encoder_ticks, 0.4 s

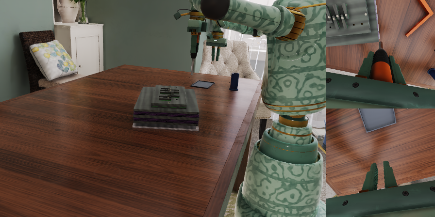R joints 77 63 -64 118 124 -122 9, 450 -302 131, 0 0 -100, 100 -9 0, 14. L joints 116 49 -89 119 142 -119 111, 441 204 236, 1 3 -100, 0 -100 -3, 30. Torso joints 241. Base. Camera 107 1447 391, 33 -89 -31, -93 -36 4
2928,2768,1323,3393,3461,660,2153,14,3366,2606,1031,3401,3665,697,3308,30,241,0,0,2048

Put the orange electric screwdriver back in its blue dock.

2916,2766,1323,3389,3448,668,2145,14,3369,2433,1029,3424,3647,768,3462,0,245,0,0,2048
